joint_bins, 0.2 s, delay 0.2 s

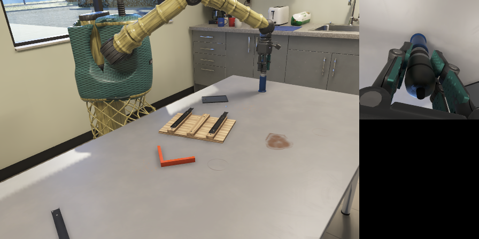R joints 125 -1 29 70 -27 -62 -118, 891 22 909, -1 -2 -100, -49 -87 2, 33. Torso joints 525. Base. Camera 776 -1711 1374, -21 88 -42, 98 21 -6

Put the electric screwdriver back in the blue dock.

128 128 128 128 128 128 128 113 128 128 128 128
